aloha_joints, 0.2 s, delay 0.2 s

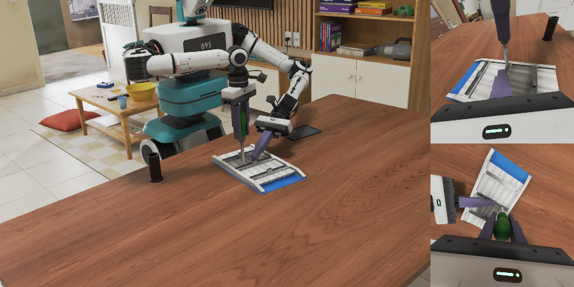R joints 99 33 -94 97 -83 89 -128, 470 -132 145, 1 0 -100, 21 -98 0, 35. L joints 54 33 -78 96 93 -27 142, 478 -84 48, 19 -87 -46, -98 -21 -1, 0. Torso joints 300. Base. Camera 1553 -1097 722, -73 57 -39, 64 77 -7
[0.941, 0.572, -1.367, 1.672, 1.614, -0.468, 2.473, 0.00, 1.720, 0.574, -1.646, 1.693, -1.452, 1.559, -2.239, 0.27, 0.300, 0.000, 0.000, 0.000]

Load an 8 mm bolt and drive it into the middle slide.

[0.942, 0.570, -1.372, 1.668, 1.610, -0.472, 2.478, 0.00, 1.704, 0.574, -1.653, 1.697, -1.468, 1.543, -2.236, 0.00, 0.300, 0.000, 0.000, 0.000]
